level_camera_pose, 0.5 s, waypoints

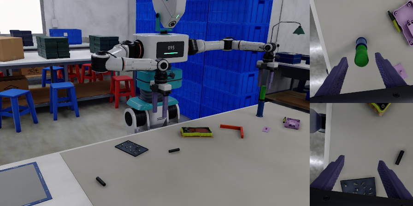R 37 483 1336, 0 100 0, 56 0 -83, 78. L 748 424 1754, 0 100 0, 56 0 -83, 64. Base. Camera 1401, 1 31 95, 100 -3 0
R509621584500600500556500417078 L687606688500600500556500417064 B500500500

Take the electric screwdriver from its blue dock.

L687621689500600500556500417064
